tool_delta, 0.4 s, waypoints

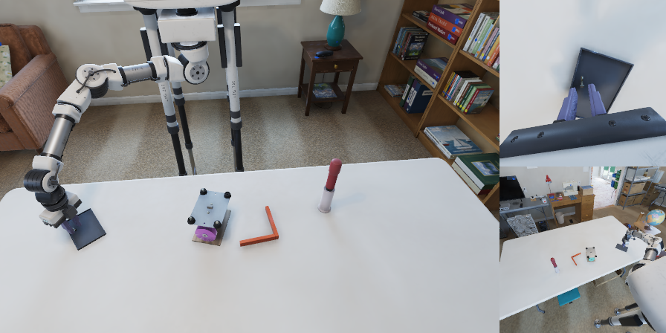R -609 821 576, -1 100 -1, 32 1 95, 22. Base. Camera 851, -1 69 73, 100 1 0

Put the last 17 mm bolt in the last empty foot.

R500500513500500500490 B500500500
